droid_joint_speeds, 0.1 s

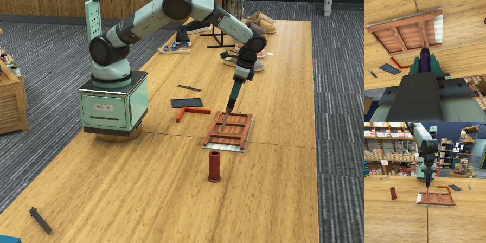R joints 19 51 40 88 -29 68 29, 481 25 207, -28 1 -96, -2 -100 0, 27. Camera 688 -1697 901, -21 88 -43, 97 23 -1

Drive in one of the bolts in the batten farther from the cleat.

[0.02, -0.03, 0.00, 0.10, 0.00, -0.07, 0.01, 1.00]
